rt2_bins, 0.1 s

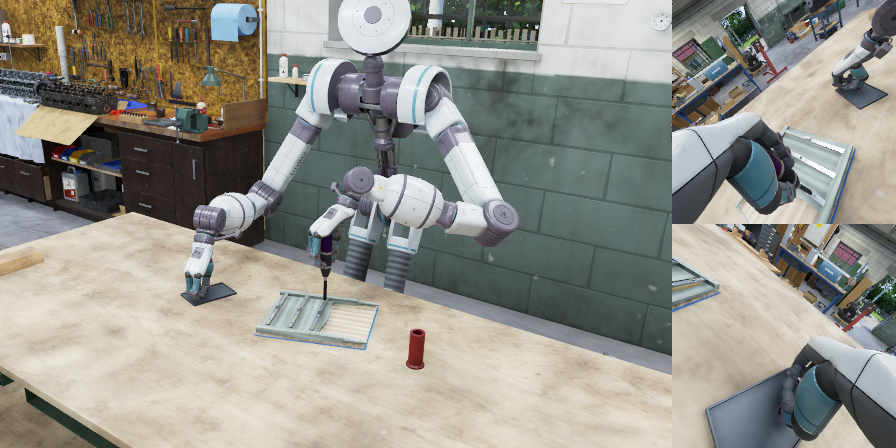R 741 -193 762, 0 0 -100, 96 29 0, 0, tips 24 51 133, 28 66 135, 9 54 86. L 574 156 924, -4 0 -100, -98 21 3, 22, tips 20 -31 153, 35 -72 154, 8 -75 154. Base. Camera 1921 1086 1608, -79 -52 -33, -56 83 3

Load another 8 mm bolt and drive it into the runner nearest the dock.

0 128 128 129 128 128 128 255 128 128 128 128 128 128 128 128 128 128 128 128 128 128 128 239 128 128 128 128 128 128 128 128 128 128 128 128
